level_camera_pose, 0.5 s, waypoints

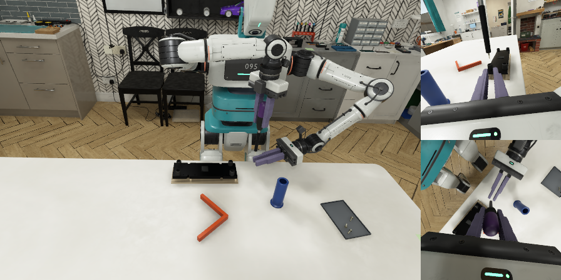R 198 456 760, 0 100 -1, 58 -1 -82, 31. L 211 640 760, -94 17 -29, -29 0 96, 14. Base. Camera 718, 2 58 81, 100 -4 0
R549614440500600499558499418031 L553660440406517471471500596014 B500500500

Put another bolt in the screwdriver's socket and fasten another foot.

R530616441500600500510500400021 L539660439406526478478502597014
